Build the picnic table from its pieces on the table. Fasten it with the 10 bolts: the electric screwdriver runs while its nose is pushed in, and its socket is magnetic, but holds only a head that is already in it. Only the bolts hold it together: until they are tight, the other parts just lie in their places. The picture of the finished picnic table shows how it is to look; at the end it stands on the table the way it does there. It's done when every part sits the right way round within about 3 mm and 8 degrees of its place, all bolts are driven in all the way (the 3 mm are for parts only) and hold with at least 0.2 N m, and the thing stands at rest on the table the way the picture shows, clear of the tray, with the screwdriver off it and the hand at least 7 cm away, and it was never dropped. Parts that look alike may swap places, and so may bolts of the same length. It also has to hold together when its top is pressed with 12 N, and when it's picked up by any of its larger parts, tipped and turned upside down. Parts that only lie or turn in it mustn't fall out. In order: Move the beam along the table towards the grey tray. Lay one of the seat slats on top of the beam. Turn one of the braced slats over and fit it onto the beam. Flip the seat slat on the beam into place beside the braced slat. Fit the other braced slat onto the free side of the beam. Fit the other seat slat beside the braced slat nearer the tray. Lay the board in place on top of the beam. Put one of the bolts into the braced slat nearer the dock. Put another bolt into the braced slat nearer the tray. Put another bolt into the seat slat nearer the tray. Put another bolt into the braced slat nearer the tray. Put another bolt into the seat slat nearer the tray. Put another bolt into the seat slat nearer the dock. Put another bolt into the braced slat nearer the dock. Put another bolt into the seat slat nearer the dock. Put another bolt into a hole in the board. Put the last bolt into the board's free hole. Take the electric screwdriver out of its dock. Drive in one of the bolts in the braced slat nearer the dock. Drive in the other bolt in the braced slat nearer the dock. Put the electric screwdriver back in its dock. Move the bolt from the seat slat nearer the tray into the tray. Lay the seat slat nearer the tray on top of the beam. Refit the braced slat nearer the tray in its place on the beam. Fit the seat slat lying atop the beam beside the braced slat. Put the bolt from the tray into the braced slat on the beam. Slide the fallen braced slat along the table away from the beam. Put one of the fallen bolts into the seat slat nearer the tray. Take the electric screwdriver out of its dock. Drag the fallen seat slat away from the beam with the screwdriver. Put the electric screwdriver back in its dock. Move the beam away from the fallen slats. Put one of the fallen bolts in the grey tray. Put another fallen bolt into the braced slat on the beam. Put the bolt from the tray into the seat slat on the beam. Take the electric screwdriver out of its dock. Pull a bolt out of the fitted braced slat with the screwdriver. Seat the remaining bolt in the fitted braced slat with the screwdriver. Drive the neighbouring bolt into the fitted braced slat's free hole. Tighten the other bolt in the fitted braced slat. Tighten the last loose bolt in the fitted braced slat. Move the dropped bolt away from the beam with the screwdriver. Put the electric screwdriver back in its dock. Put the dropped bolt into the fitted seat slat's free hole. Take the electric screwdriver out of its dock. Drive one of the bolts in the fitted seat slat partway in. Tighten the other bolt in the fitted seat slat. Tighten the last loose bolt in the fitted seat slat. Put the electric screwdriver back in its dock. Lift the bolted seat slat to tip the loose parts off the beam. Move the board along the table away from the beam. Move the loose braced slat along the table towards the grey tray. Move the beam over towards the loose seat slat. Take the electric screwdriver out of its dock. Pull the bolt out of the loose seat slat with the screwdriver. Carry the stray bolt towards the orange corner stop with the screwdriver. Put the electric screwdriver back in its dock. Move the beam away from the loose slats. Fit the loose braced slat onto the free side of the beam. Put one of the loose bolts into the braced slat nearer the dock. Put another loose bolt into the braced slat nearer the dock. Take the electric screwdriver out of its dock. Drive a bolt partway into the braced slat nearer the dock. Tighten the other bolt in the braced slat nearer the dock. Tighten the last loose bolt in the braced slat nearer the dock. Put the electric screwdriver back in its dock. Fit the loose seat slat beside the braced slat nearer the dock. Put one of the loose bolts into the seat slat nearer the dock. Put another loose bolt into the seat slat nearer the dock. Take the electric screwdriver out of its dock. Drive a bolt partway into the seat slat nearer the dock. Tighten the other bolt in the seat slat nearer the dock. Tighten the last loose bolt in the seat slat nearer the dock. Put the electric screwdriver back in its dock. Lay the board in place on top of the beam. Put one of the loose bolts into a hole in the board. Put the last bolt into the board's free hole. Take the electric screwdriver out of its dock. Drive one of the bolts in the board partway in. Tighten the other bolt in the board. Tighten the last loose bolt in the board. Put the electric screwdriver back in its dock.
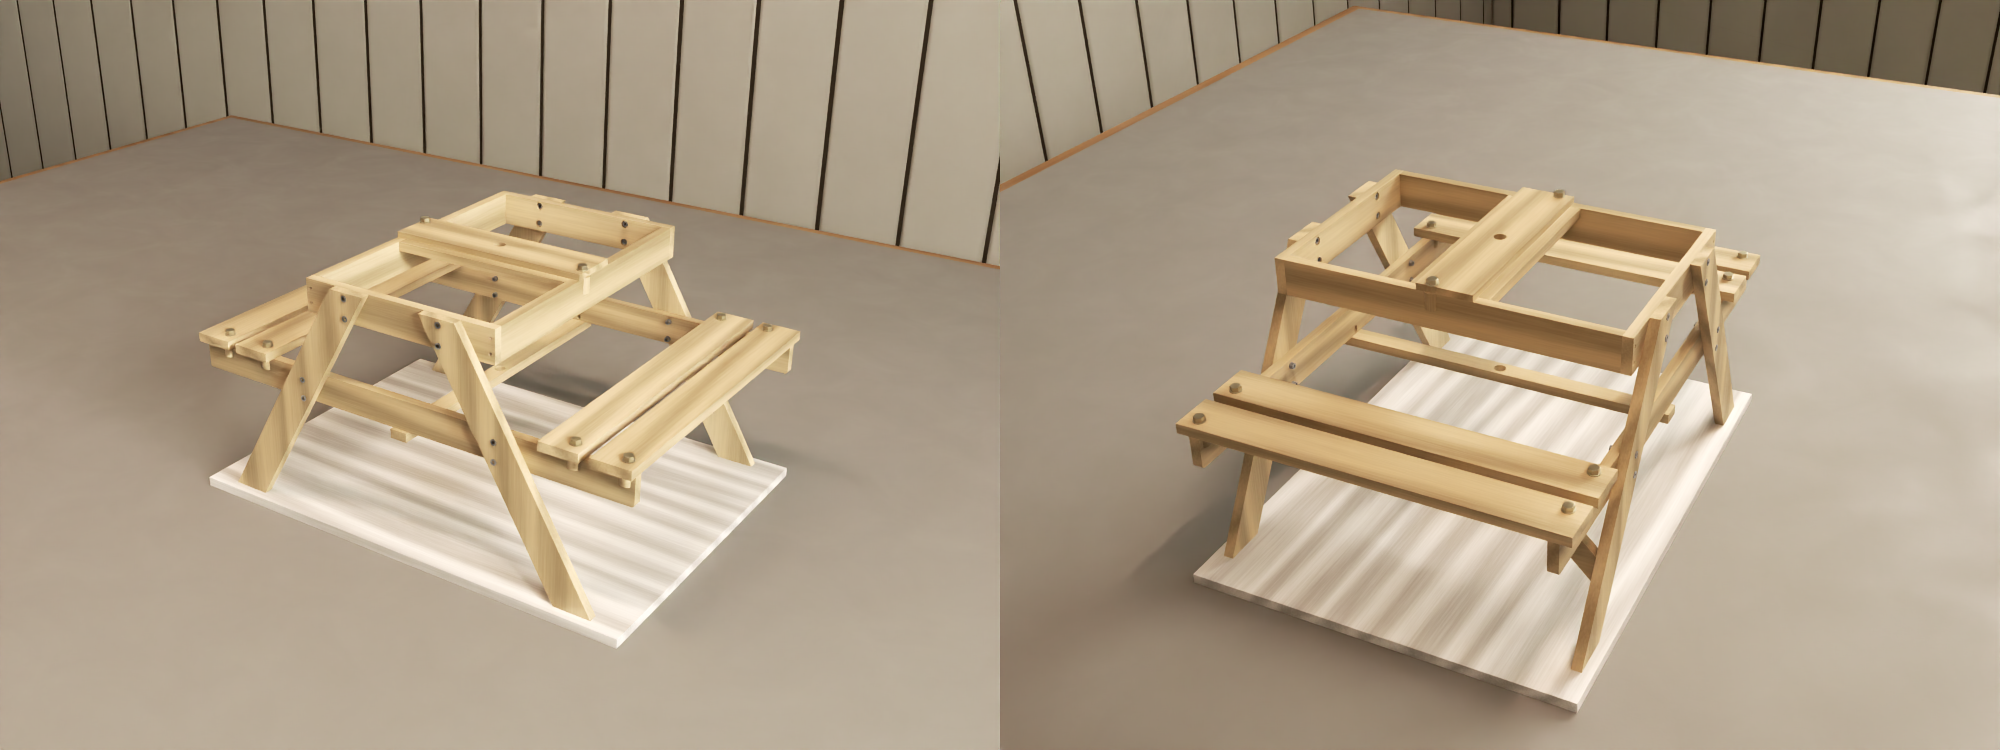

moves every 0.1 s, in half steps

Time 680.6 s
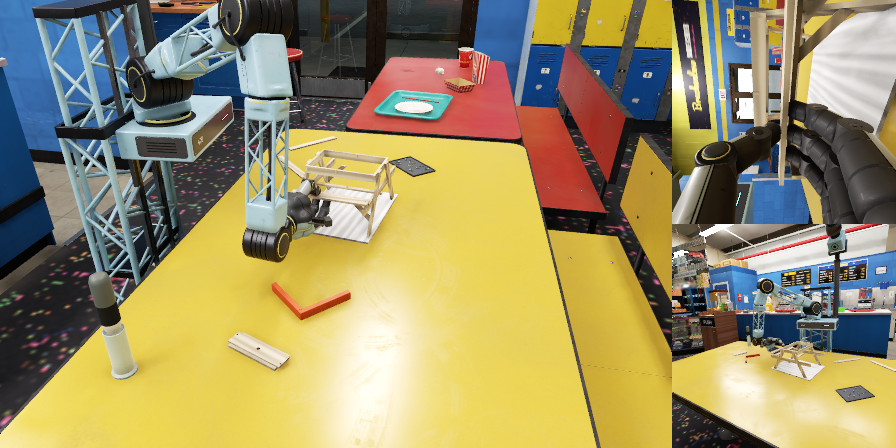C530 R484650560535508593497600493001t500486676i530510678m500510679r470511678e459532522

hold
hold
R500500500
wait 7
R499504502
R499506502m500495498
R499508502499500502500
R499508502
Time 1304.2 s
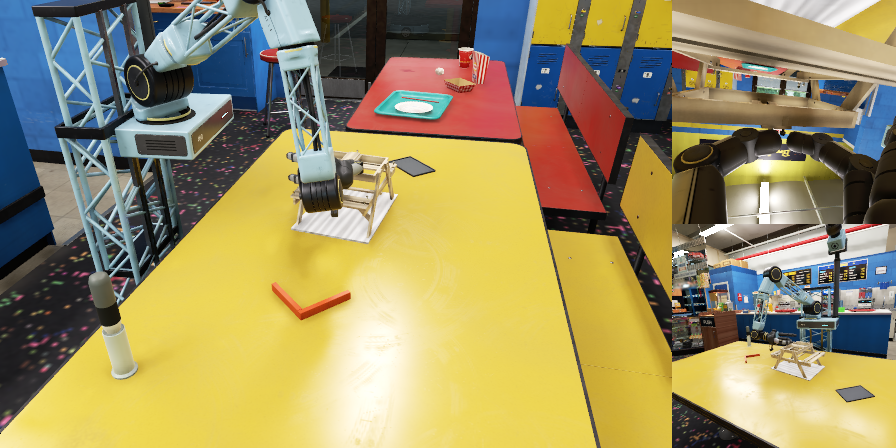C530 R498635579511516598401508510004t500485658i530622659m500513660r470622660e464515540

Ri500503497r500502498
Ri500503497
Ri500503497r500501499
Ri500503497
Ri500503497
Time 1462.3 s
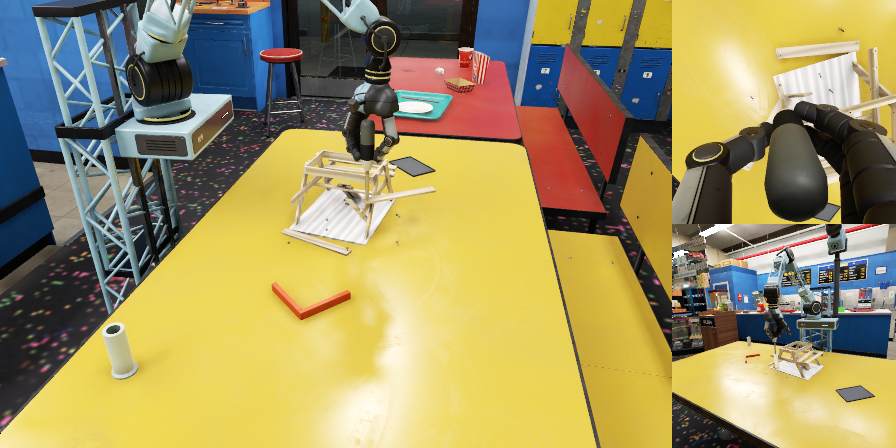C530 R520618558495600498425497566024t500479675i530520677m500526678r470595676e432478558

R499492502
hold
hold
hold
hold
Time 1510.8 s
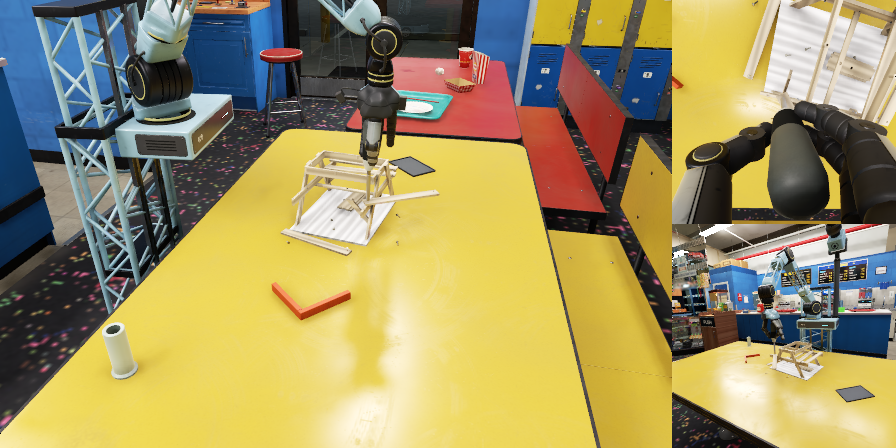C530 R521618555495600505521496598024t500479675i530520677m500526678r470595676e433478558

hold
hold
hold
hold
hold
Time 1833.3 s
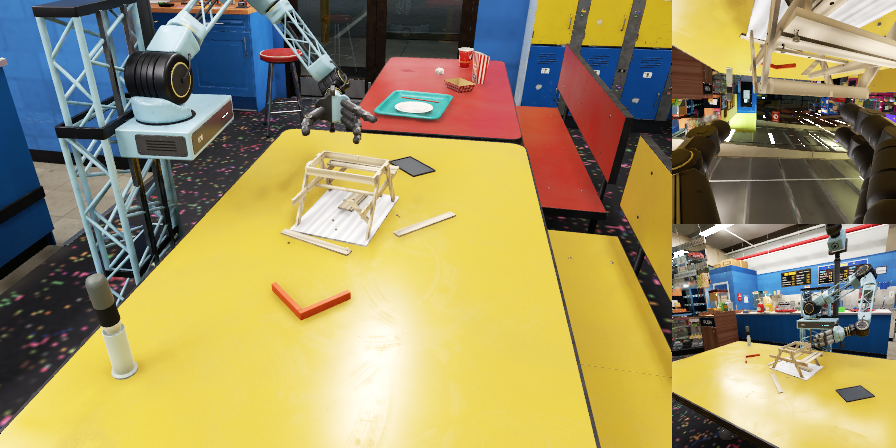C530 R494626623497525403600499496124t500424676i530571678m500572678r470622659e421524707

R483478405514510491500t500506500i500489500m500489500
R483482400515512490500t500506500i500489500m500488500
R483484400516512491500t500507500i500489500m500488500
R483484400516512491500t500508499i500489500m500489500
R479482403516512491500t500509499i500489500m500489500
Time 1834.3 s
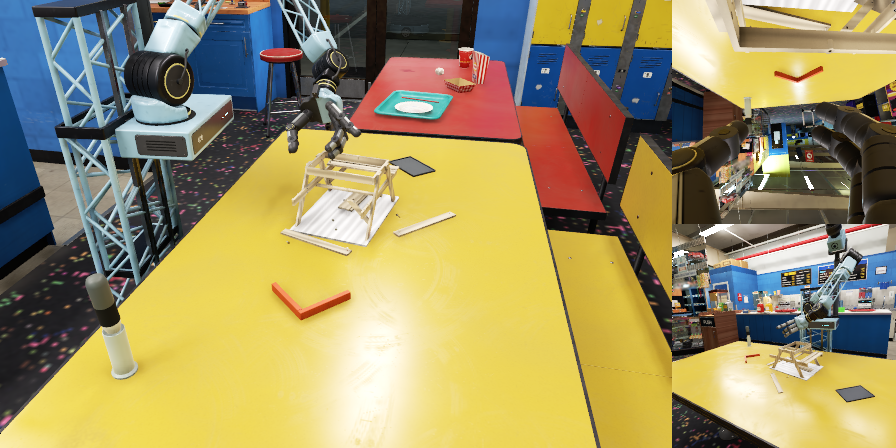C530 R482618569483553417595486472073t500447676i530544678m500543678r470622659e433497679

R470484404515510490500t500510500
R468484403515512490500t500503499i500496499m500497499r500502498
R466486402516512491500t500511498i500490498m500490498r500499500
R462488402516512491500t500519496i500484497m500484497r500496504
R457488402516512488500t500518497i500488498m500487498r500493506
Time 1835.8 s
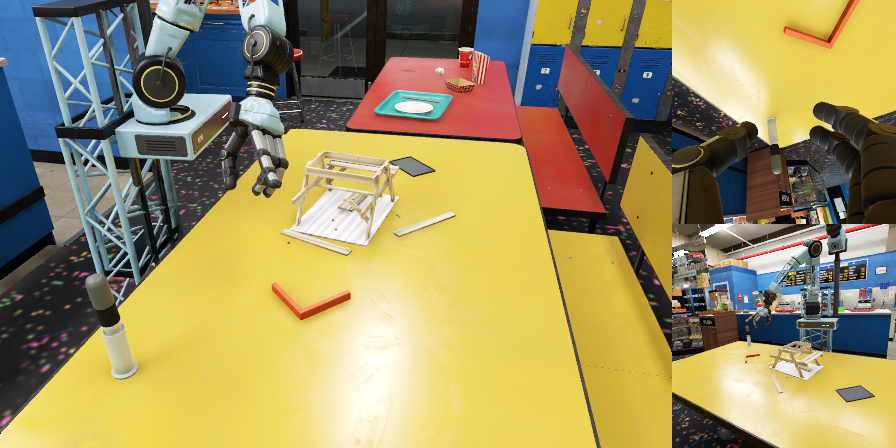C530 R449611498482587454576483437061t500457675i530541678m500541678r470618662e437471611

R455494435511508492500r500503497e490494434
R453492436511510492500r500503497e489494435
R453492436511510492500e493498437
R451496435511508492500e497504437
R448498436514508491500e503508436
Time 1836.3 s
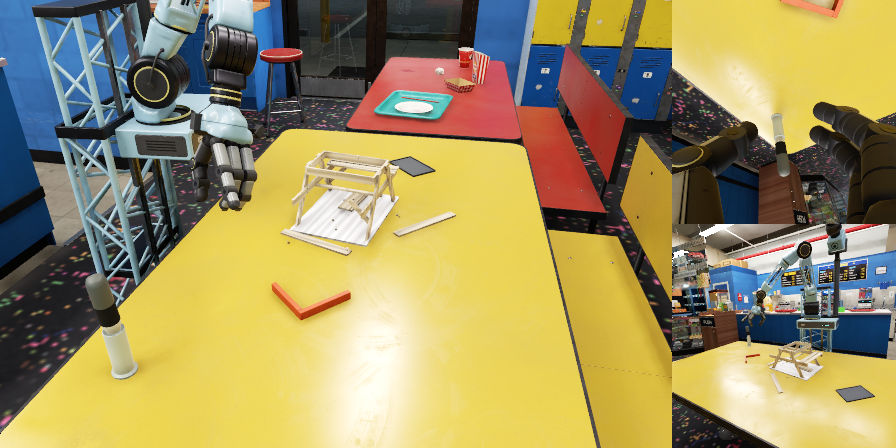C530 R436610480484593465569485429061t500457675i530541678m500541678r470616665e436471594

R448498436514510491500e508512434
R446500435511510492500r500506495e514518432
R442500430512510490500e521526427
R435500427515512490500e528536418
R431502425515512490500r500505496e535548410
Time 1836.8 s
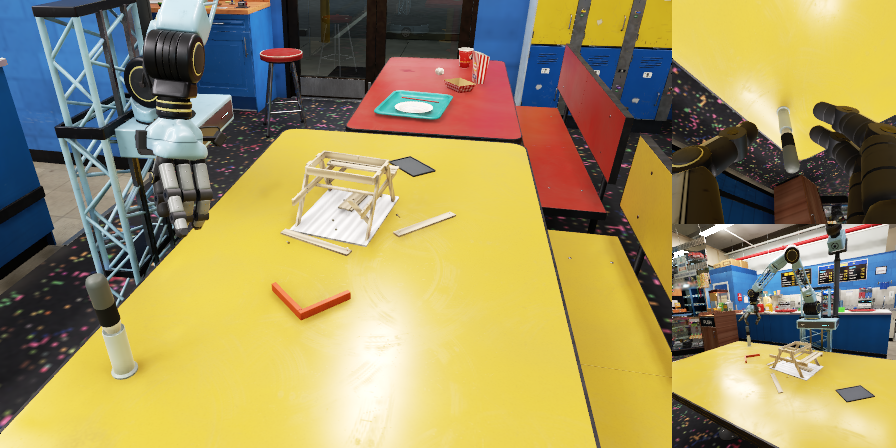C530 R420610462489597480560490421061t500457675i530541678m500541678r470618663e441477574

R431504425515512490500r500505496e535556405
R438504430514510491500r500505496e512550405
R439506436512510490500r500504496
R438504437512510490500e474532409
R436504436512510490500r500503497
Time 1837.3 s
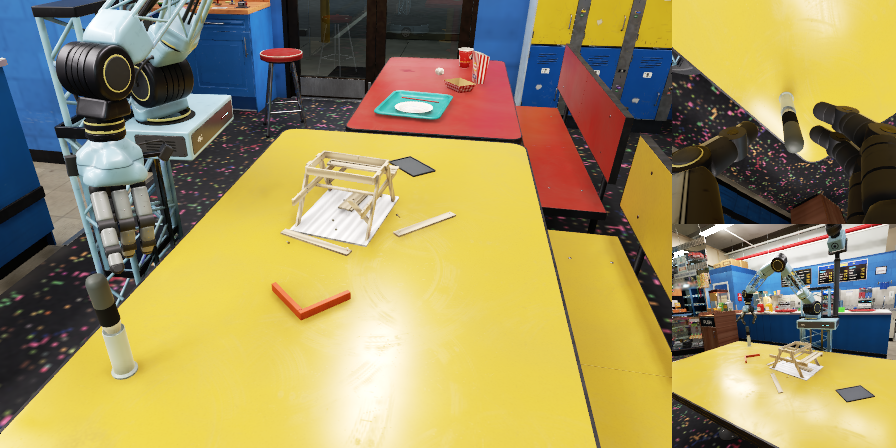C530 R403611444496600493551496414061t500457675i530541678m500541678r470621660e443489548

R444508439511510492500
R449514448510508494500r500503497
R463514464506506494500r500504496
R479514480502504496500
R492508494
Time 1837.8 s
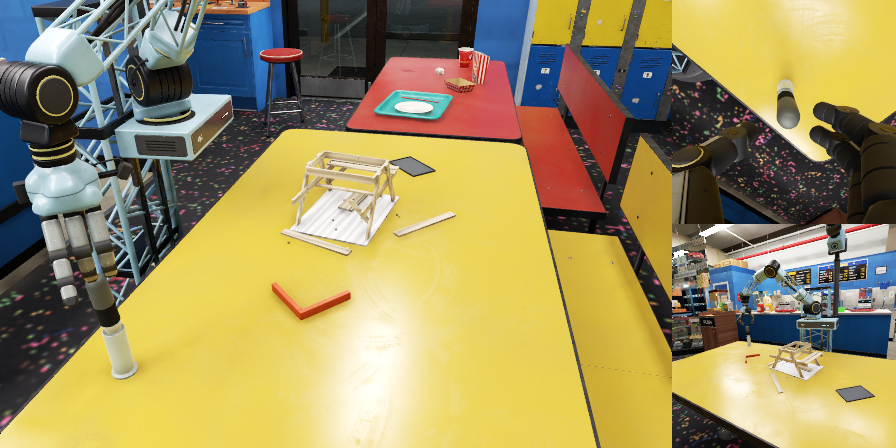C530 R393615433501600501546500411061t500457675i530541678m500541678r470621660e435498530

hold
hold
hold
R500500500
hold
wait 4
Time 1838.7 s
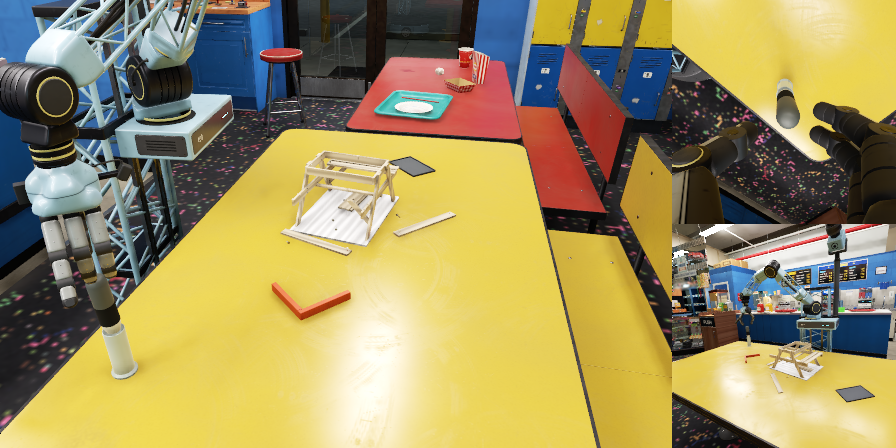C530 R393615433501600500546500411061t500457675i530541678m500541678r470621660e435498530

R499510502
R497522501503500499500
R496542498505500498500e504526475
R496560498505500498500
R498572499505500498500
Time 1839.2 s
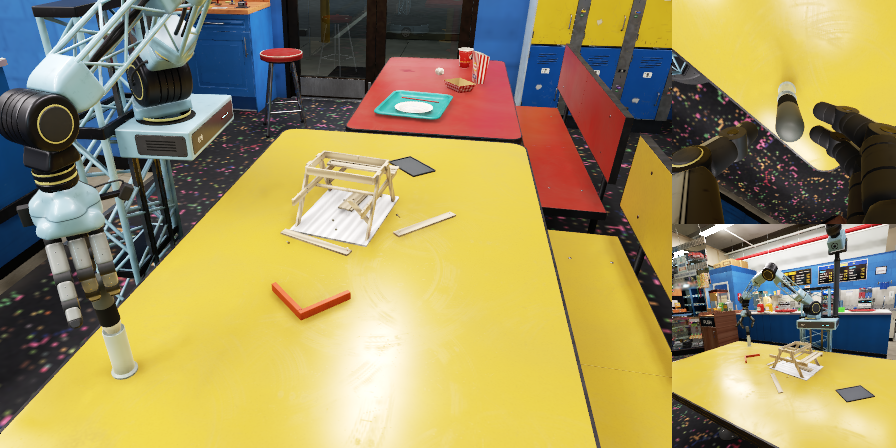C530 R393623433501600503546502411061t500457675i530541678m500541678r470621660e436503525

R498572499504500497500
R500564500504500497500e501534469
R500554500
R501544498
R498536499
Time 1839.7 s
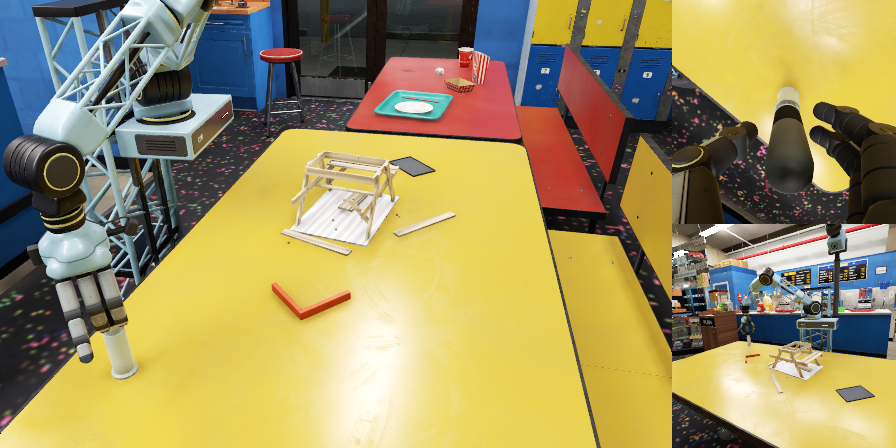C530 R393641433503600506546504411061t500457675i530541678m500541678r470621660e436511517

R497526501
R499518502
R500508500
R500502500
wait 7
R504502502
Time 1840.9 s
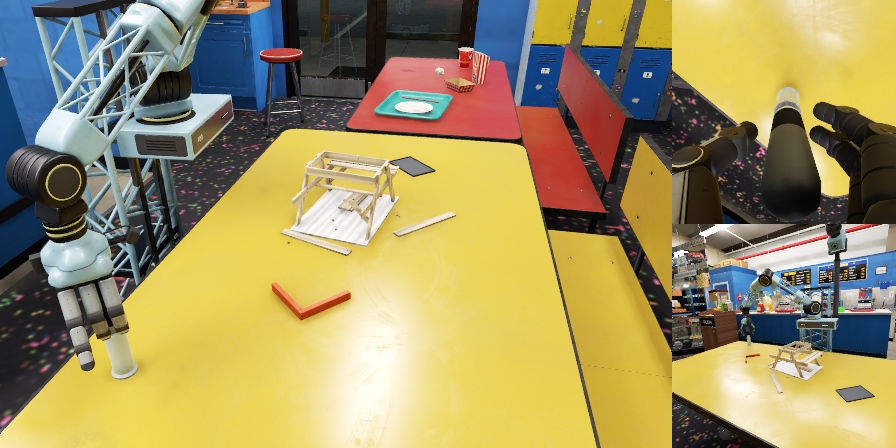C530 R392644433503600506546504411061t500457675i530541678m500541678r470621660e435513516

Rt500501500i500499500m500498500r500503497
R504502502t500505500i500495500m500495500
hold
Ri500495500m500495500r500504496
Rt500505500i500495500m500495500
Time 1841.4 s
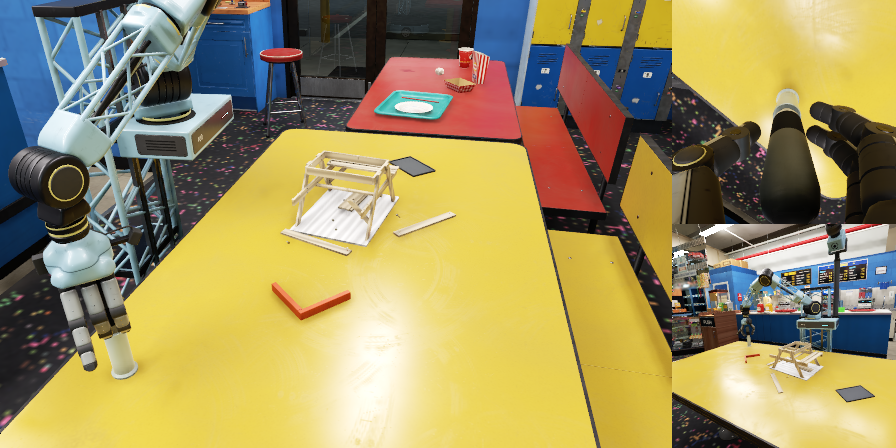C530 R393645433503600506546504411053t500461676i530537678m500537678r470620661e436513516

Ri500495500m500495500
Rt500505500i500495500m500495500
Rt500504500i500495500m500495500
Rt500504500i500496500m500495500
Rt500504500i500496500m500495500
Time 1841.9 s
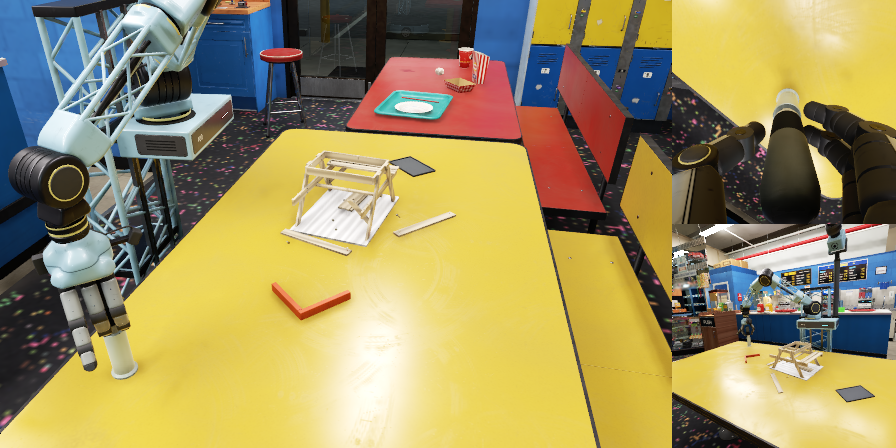C530 R393645433503600506546504411040t500466676i530530678m500529678r470620661e436513516

Rt500504500i500496500m500495500
Rt500504500i500496500m500501500
Rt500504500i500496500m500501500
Rt500504500i500496500
Rt500504500i500496500
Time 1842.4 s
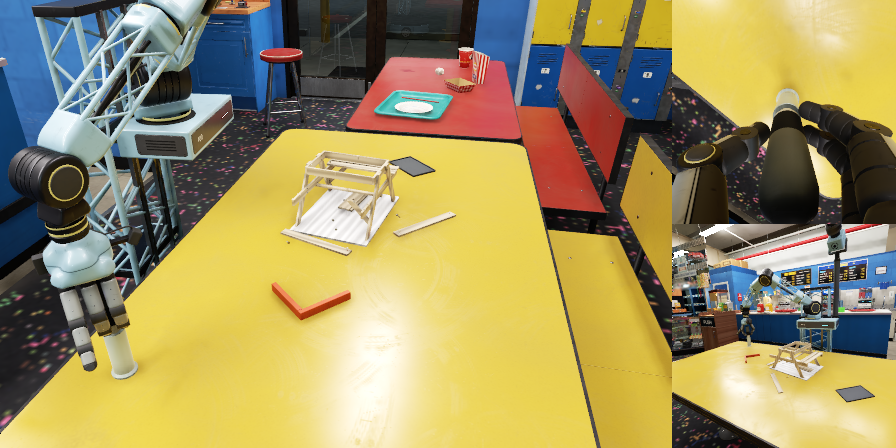C530 R393645433503600506546504411034t500472675i530524678m500529678r470620661e436513516

Rt500504500i500496500
Rt500504500i500496500
Rt500504500i500496500
Rt500499500i500499500m500499500
Rt500508497i500493498m500491498r500503497
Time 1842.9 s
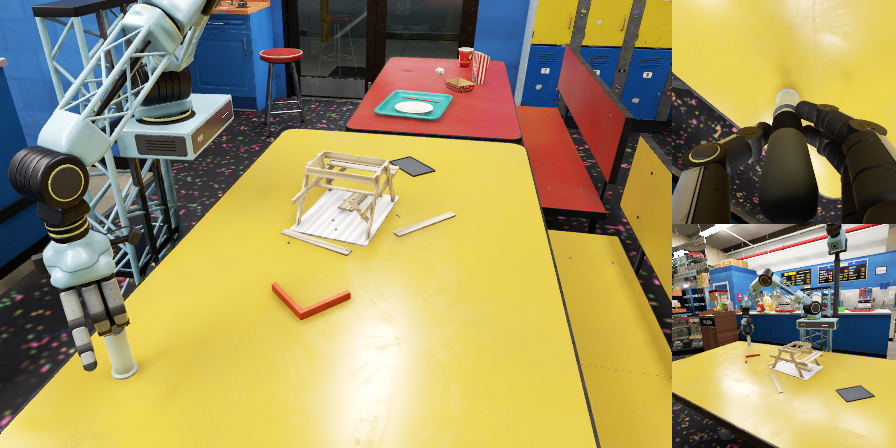C530 R393645433503600506546504411030t500476676i530521678m500529678r470620661e436513516

Rt500518493i500485494m500484495r500499500
Rt500525489i500480492m500479493r500496503
Rr500494504
Rt500524490i500480492m500479493r500496503
Rt500523490r500498502
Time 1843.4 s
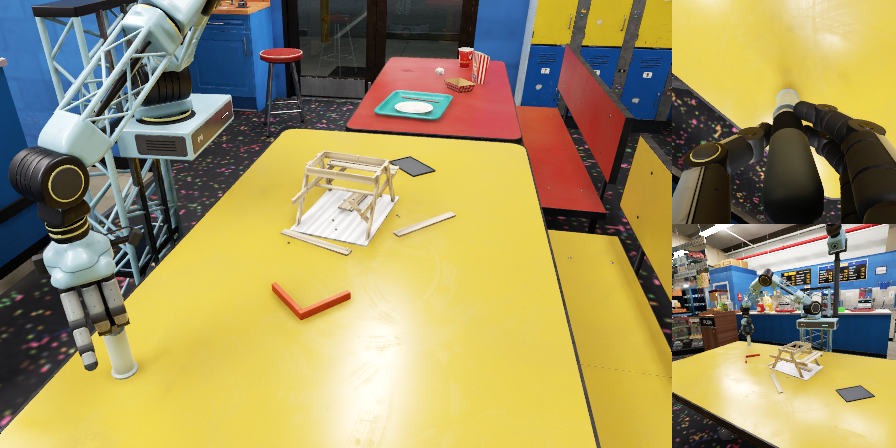C530 R393645433503600506546504411025t500478674i530519677m500527678r470609670e436513516

hold
Rr500500499
Rr500499500
Rr500496502
Rr500493504
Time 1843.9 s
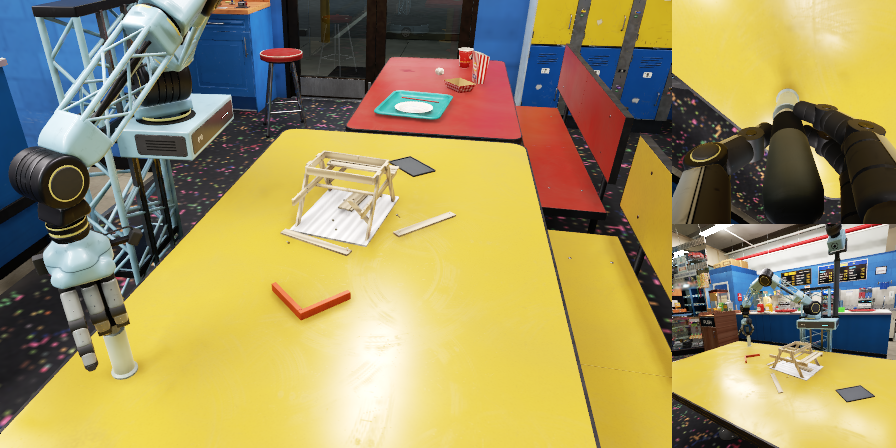C530 R393645433503600506546504411025t500479674i530519677m500527678r470606671e436513516

Rr500492504
Rr500494503
Rr500495502
Rr500495502
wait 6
R500496500
R500492500
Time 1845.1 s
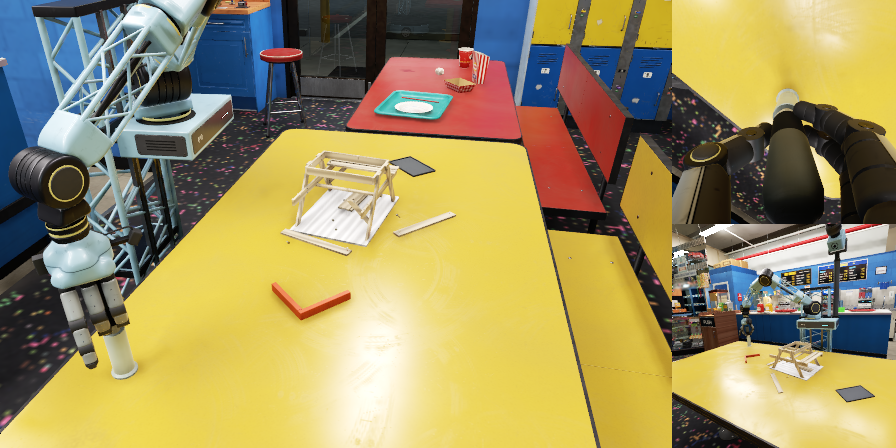C530 R393645433503600506546504411025t500479674i530519677m500527678r470595676e436513516

R500484500e503496506
R502470501
R502454501
R498438499
R498426499e496468525
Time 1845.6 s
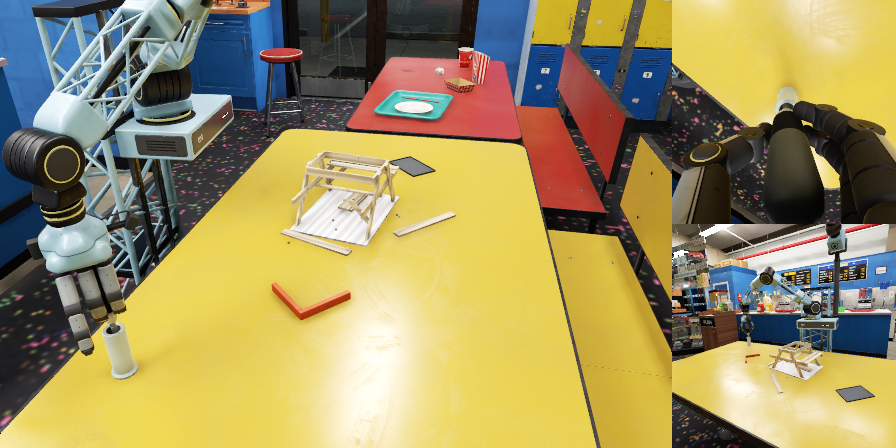C530 R393635433503600506546504411025t500479674i530519677m500527678r470595676e435508519

R500420500
R507420504
R512430511500498500500e502466535
R527446526500496500500
R545468542500494500500
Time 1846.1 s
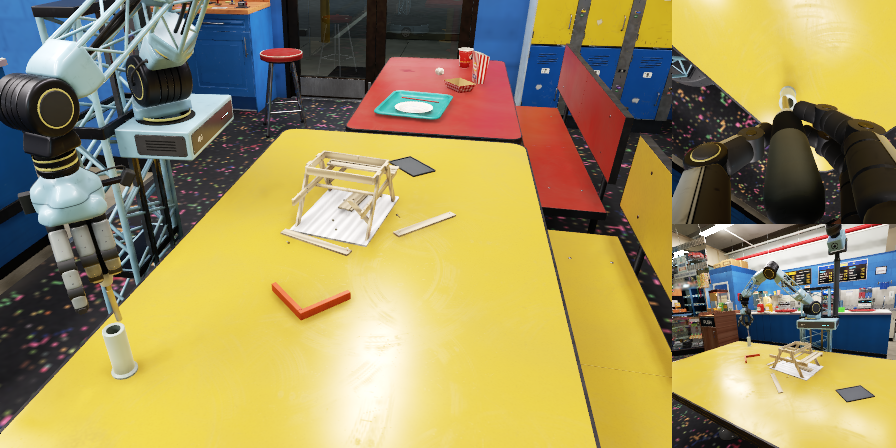C530 R396617436503600505548503412025t500479674i530519677m500527678r470595676e436499529

R559488554500492500500t500522491
R567504561500490500500e531476557
R572512564500490500500
R573512566500490500500
R574510569500490500500
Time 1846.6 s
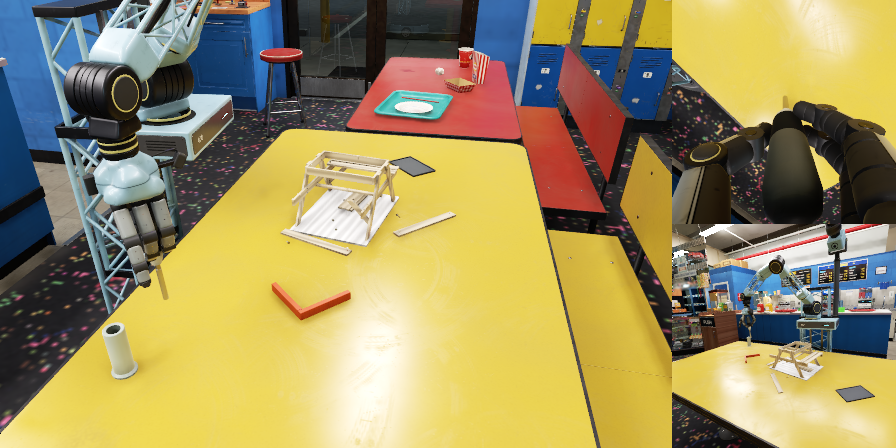C530 R414618452502600504555502417025t500478675i530519677m500527678r470595676e443491545

R574510569500490500500e526480562
R574510569500490500500
R572508568500490500500
R570508569500490500500
R570510569500490500500e515486558
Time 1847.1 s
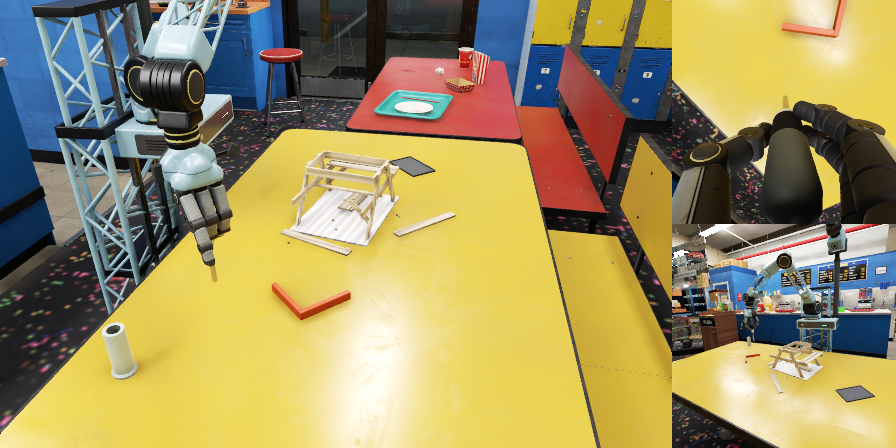C530 R432621469501600504562502421025t500478675i530519677m500526678r470595676e448486562

R570510569500490500500
R571510567501490498500
R572510566501490498500
R573512566500490500500e516496554
R576510566500490500500
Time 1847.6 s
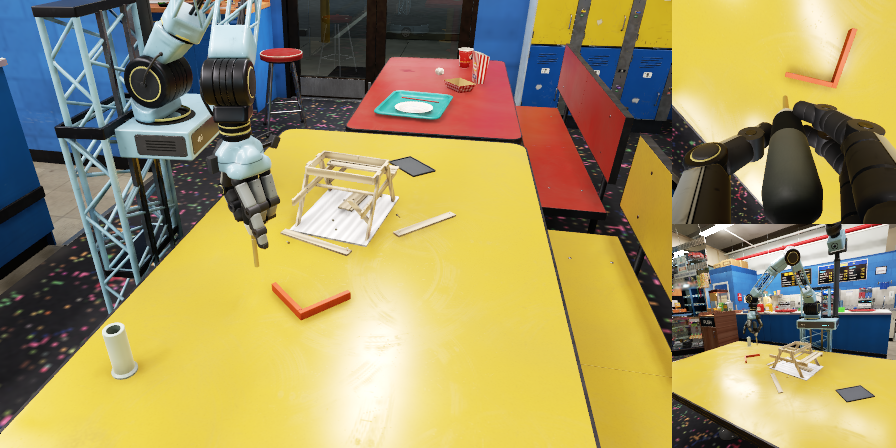C530 R453625489501600503570501428025t500478675i530519677m500526678r470595676e451483577

R574508565500490500500
R571506563500490500500
R572508566500490500500e512500550
R572510568499490497500
R572512568499490497500
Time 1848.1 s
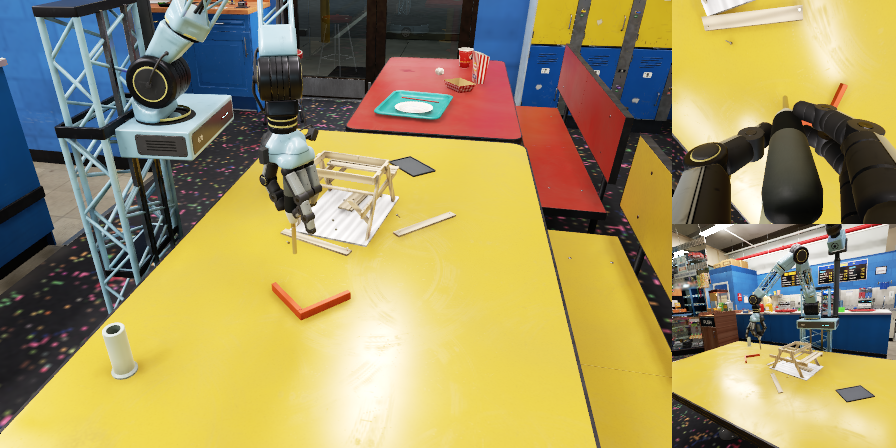C530 R471627505500600502575501434025t500478675i530518677m500526678r470595676e455483591

R570510565500490500500e516506547
R570510565500490500500
R572512566500490500500
R570514565501490498500
R567516561501490498500
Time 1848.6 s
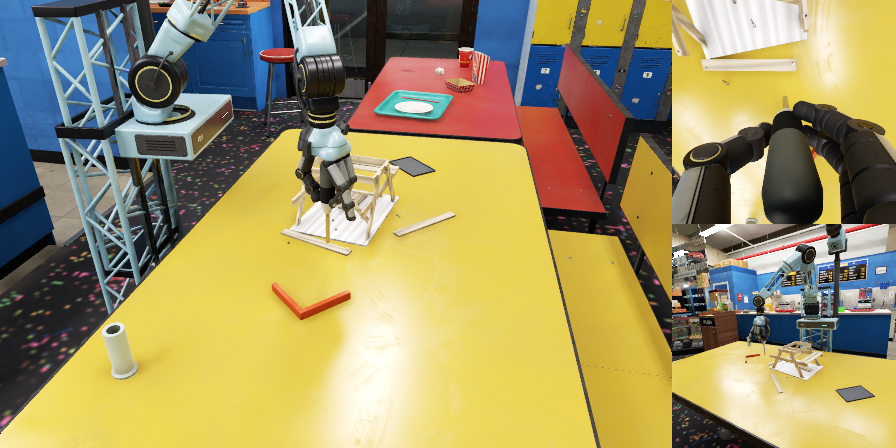C530 R490631523500600502581501442025t500478675i530518677m500526678r470595676e459485602

R554518552498492499500e518516534
R537520536
R521524520501498498500
R508522506
R500514500
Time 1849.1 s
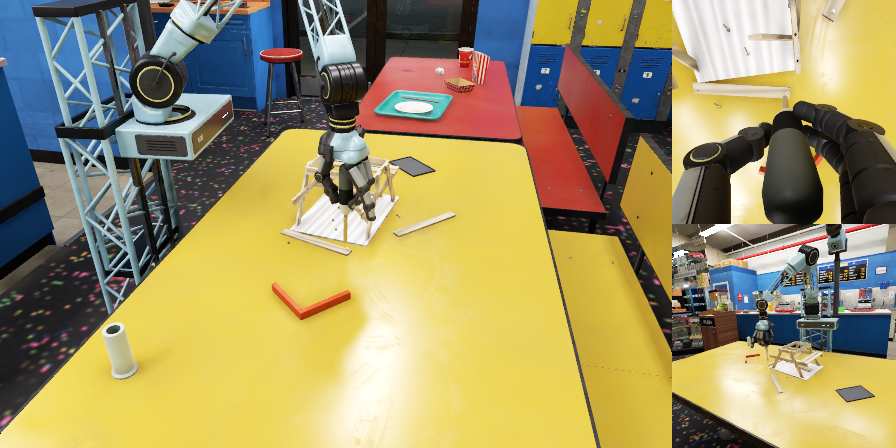C530 R502637533500600501584501446025t500478675i530518677m500526678r470595676e464489607

R500506500
R498502499
hold
hold
R500496500
hold
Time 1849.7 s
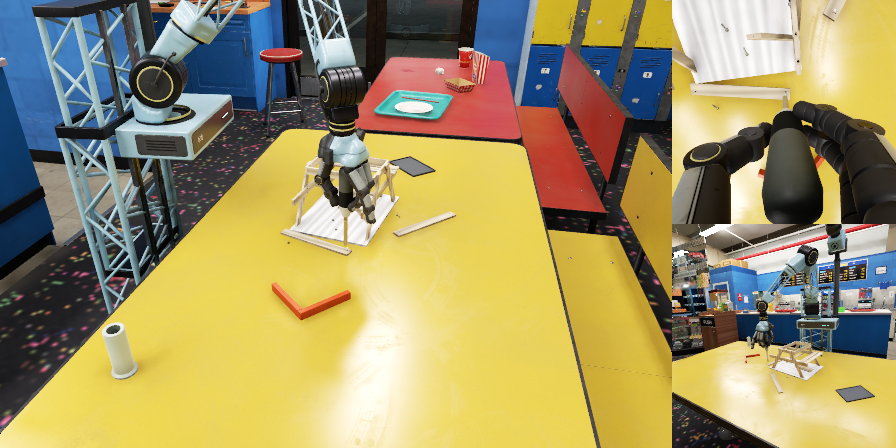C530 R502639533500600501584500446025t500478675i530518677m500526678r470595676e464489606

hold
hold
hold
hold
hold
hold
hold
hold
hold
hold
hold
hold
hold
hold
hold
hold
Rm500479492
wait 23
R500498500
R502502501
R504506505
R504508505
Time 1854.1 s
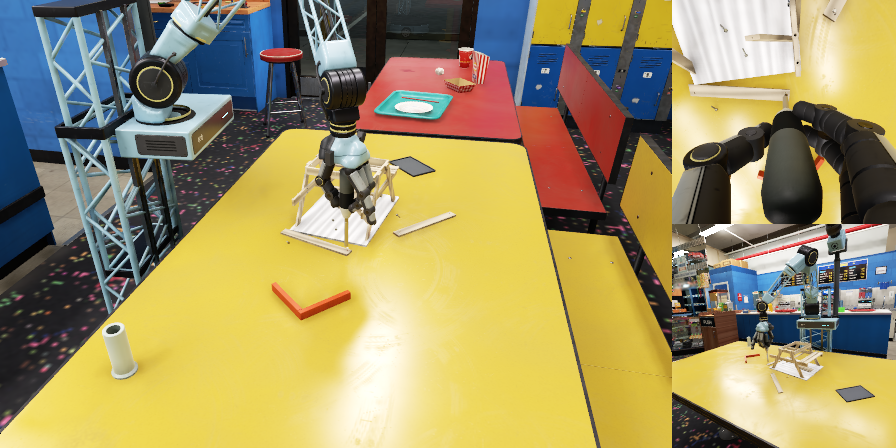C530 R502641534500600501584501446025t500478675i530518677m500526678r470595676e465490606

R505506503
hold
hold
R499498502
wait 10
R500500500
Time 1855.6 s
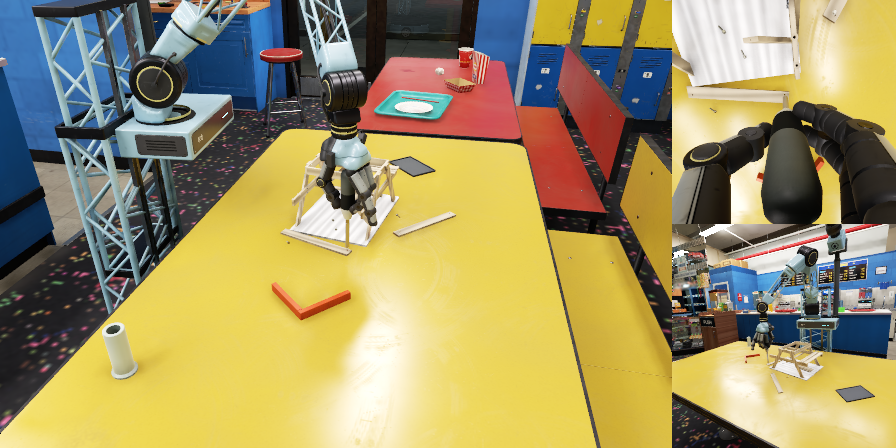C530 R503642534500600501584500446025t500478675i530518677m500526678r470595676e465491606

R500502500
R500502500
R500502500
R500502500
hold
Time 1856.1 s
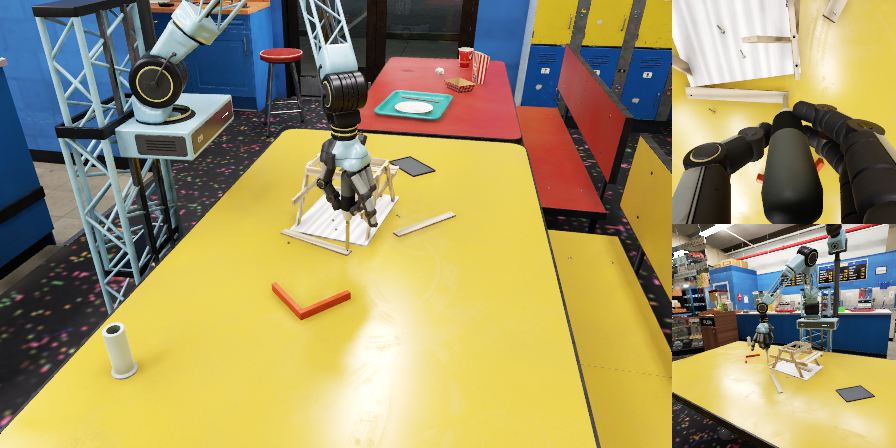C530 R503642534501600501584500446025t500478675i530518677m500526678r470595676e466491606

hold
hold
hold
hold
hold
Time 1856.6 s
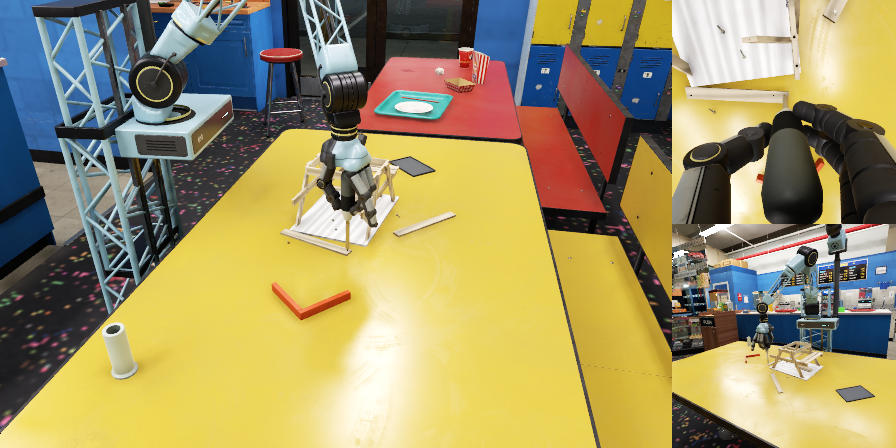C530 R503642534501600502584500446025t500478675i530518677m500526678r470595676e466491606

R499502502
R498504504
R500506504
R501506503
R499508502
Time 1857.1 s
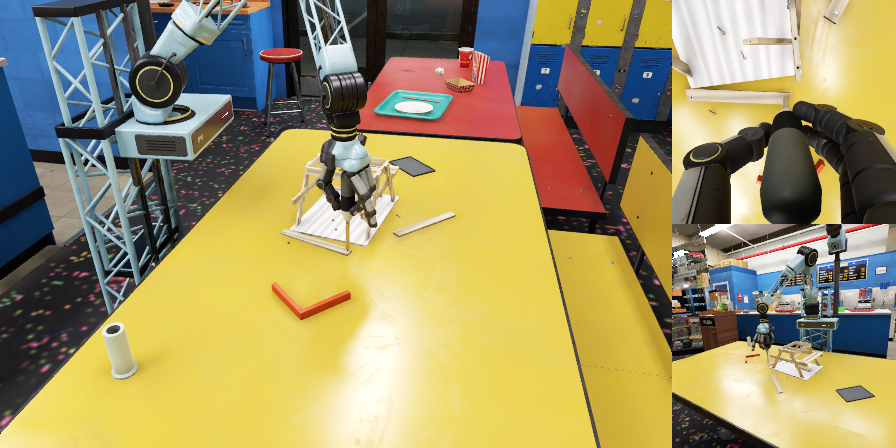C530 R503643535501600501584500446025t500478675i530518677m500526677r470595676e466491606

hold
hold
hold
R500502500499500502500
R500498500
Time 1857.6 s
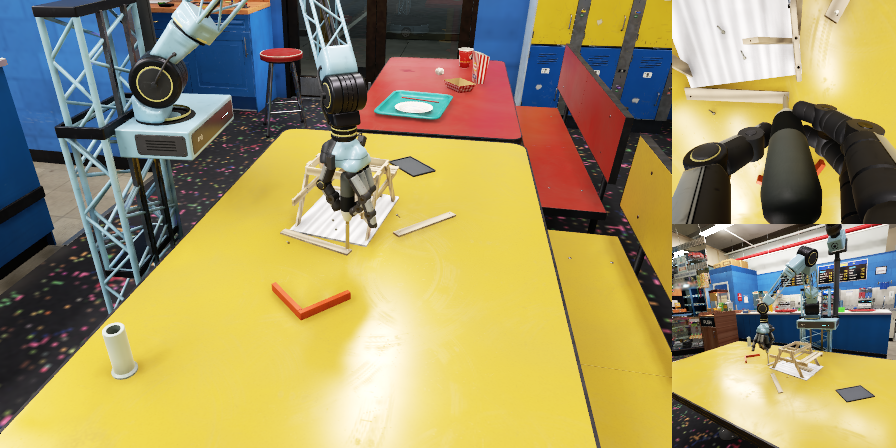C530 R503643535500600501584500446025t500478675i530518677m500526677r470595676e466491606

R500498500
R498498499
hold
hold
R500500500
hold
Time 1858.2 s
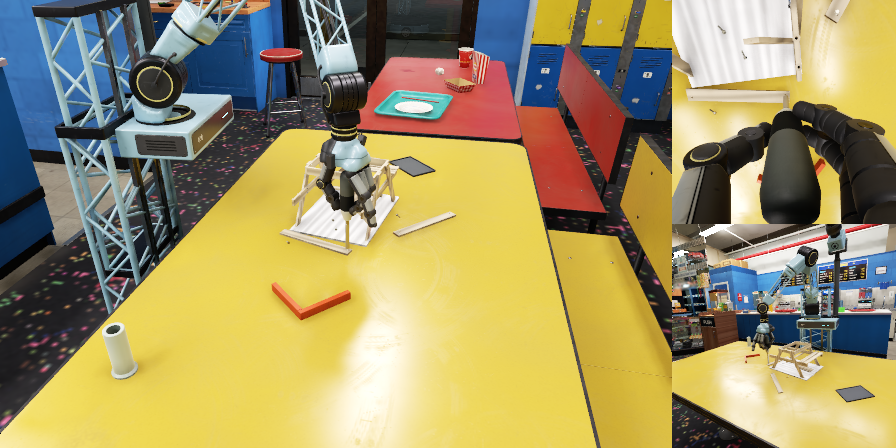C530 R502643535500600501584501446025t500478675i530518677m500526677r470595676e466491606

hold
hold
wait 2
R500496500
R500494500
R500490500
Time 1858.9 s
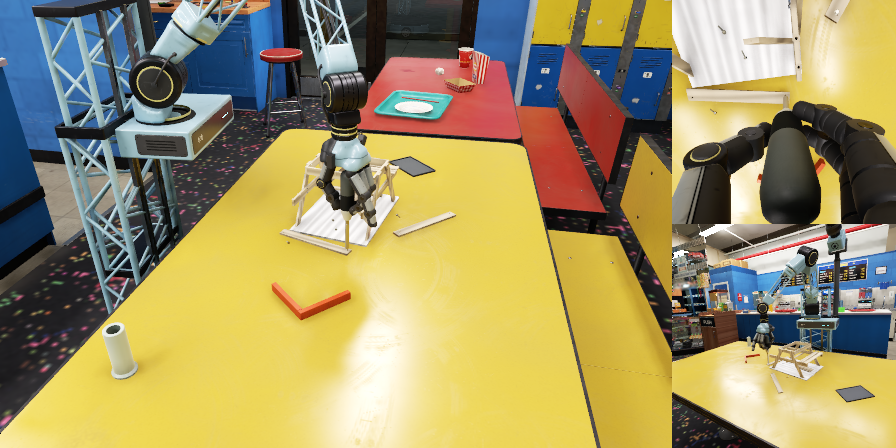C530 R502643535500600501584501446025t500478675i530518677m500526677r470595676e466491606

R502488501
R502490501
R500488500
R498480499
R498472499e487490511
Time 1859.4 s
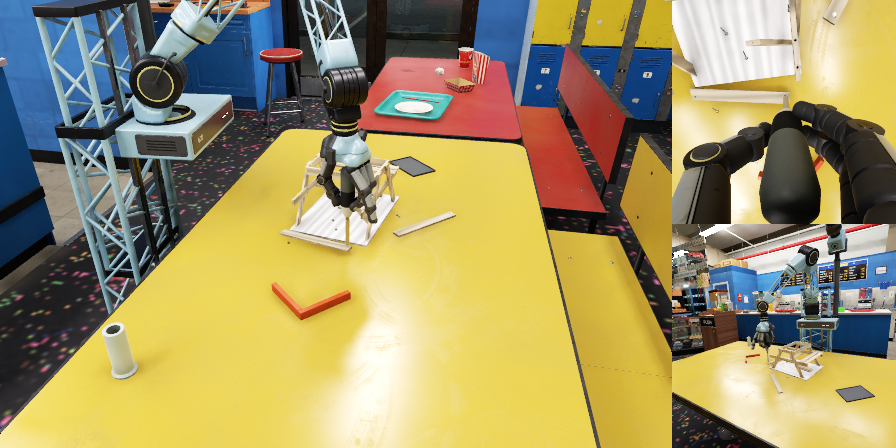C530 R503639535500600501584501446025t500478675i530518677m500526677r470595676e464489607

R500480500m500479493
hold
R500498500
hold
hold
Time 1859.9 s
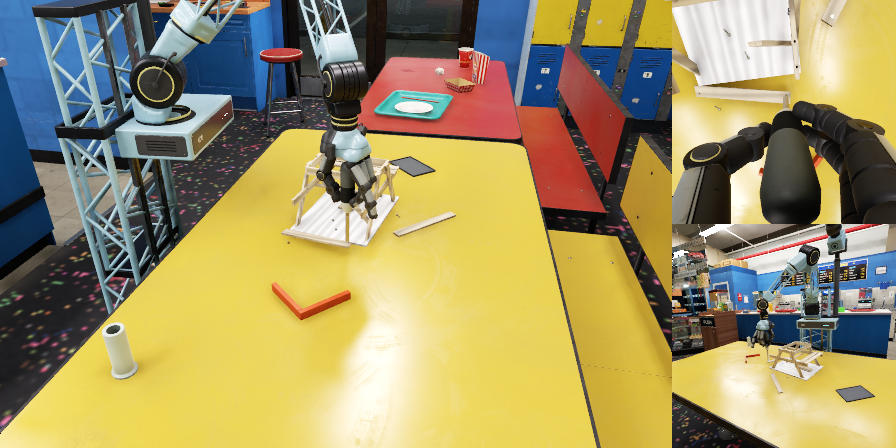C530 R503637535500600501584501446025t500478675i530518677m500526678r470595676e463489609

hold
hold
hold
hold
hold
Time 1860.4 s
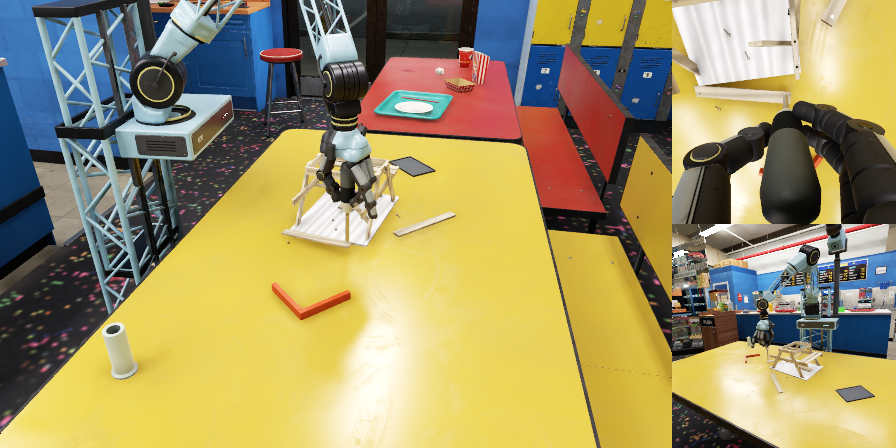C530 R503637535500600501584501446025t500478675i530518677m500526678r470595676e463489609

hold
hold
hold
hold
hold
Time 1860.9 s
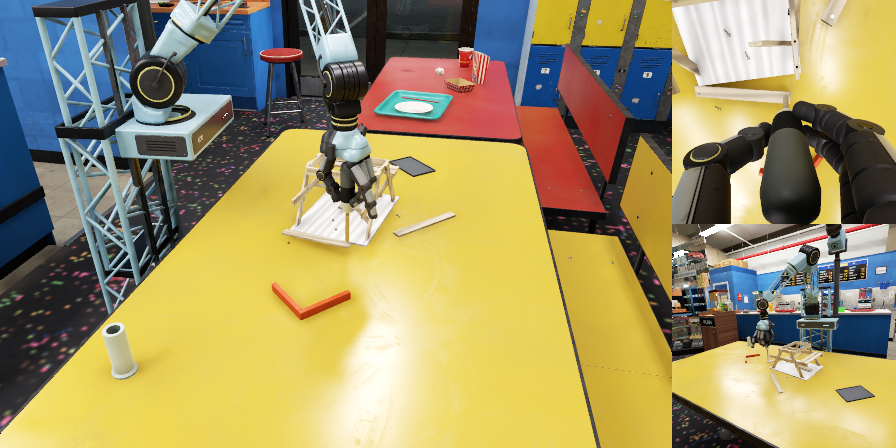C530 R503637535500600501584501446025t500478675i530518677m500526678r470595676e463489609

hold
hold
hold
hold
hold
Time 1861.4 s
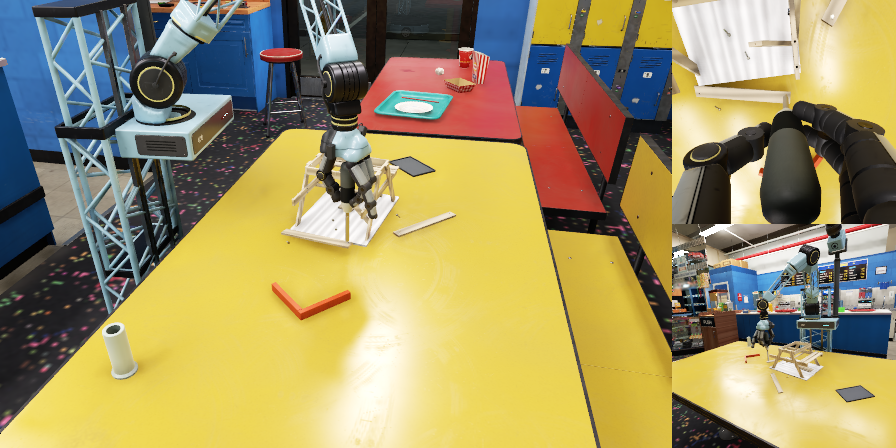C530 R503637535500600501584501446025t500478675i530518677m500526678r470595676e463489609

hold
hold
hold
hold
hold
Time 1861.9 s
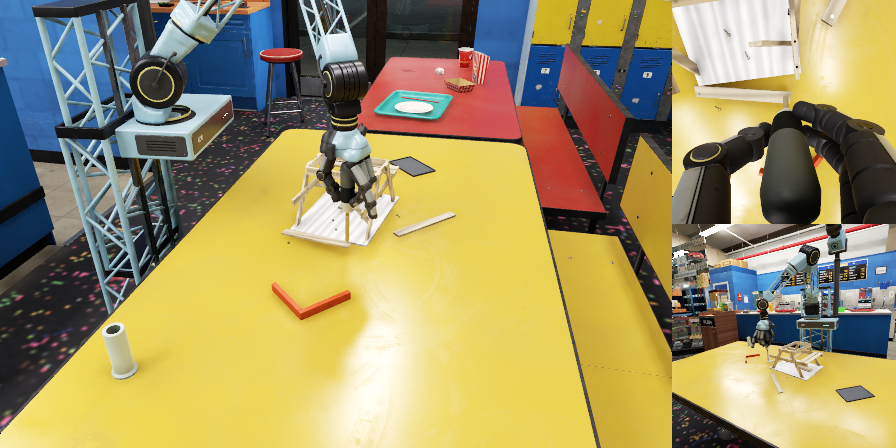C530 R503637535500600501584501446025t500478675i530518677m500526678r470595676e463489609

hold
hold
hold
hold
hold
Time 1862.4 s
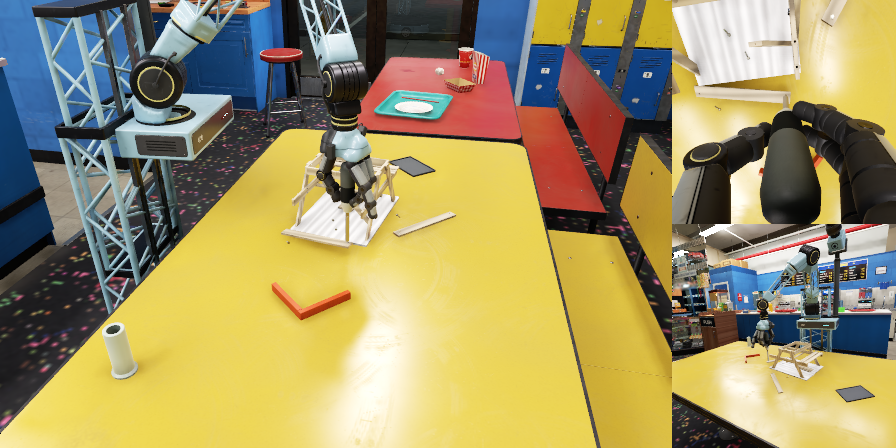C530 R503637535500600501584501446025t500478675i530518677m500526678r470595676e463489609

hold
hold
hold
hold
hold
